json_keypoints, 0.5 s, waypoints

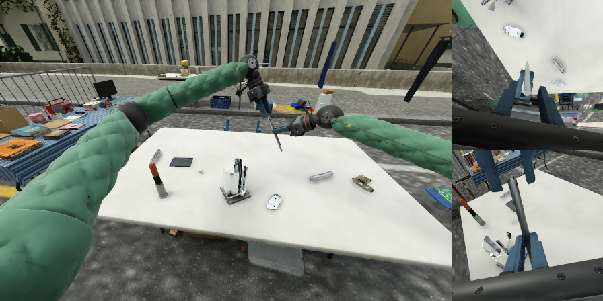R 807 -129 359, 37 78 -51, 90 -43 0, 11. L 831 -79 432, -22 -47 -86, 89 -45 2, 35. Base. Camera 154 9 677, 82 12 -56, 14 -99 0
{"right": {"points": [762.6, -222.5, 419.5, 792.8, -122.3, 358.7, 821.0, -135.6, 358.7]}, "left": {"points": [857.6, -22.6, 534.9, 855.7, -91.4, 432.7, 806.9, -66.4, 431.6]}, "base": [0.0, 0.0, 0.000]}

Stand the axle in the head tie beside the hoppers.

{"right": {"points": [762.6, -222.4, 419.7, 797.9, -124.5, 359.1, 815.9, -133.1, 359.1]}, "left": {"points": [855.0, -26.4, 528.9, 853.0, -95.1, 426.8, 804.2, -70.3, 425.7]}, "base": [-0.4, 0.5, 0.000]}
